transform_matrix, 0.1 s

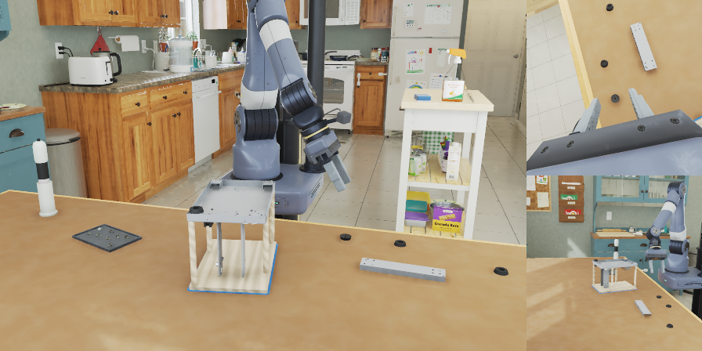R 320 302 149, 3 50 -87, 100 -4 0, 53. Base. Camera 1422 453 484, -92 -29 -28, -30 95 0
matrix: 0.036 0.999 0.026 0.320 0.865 -0.044 0.500 0.302 0.501 0.004 -0.866 0.149; gripper: 0.053
base: 0.000 0.000 0.000

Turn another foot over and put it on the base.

matrix: 0.045 0.999 0.023 0.309 0.865 -0.050 0.499 0.310 0.499 -0.003 -0.867 0.103; gripper: 0.055
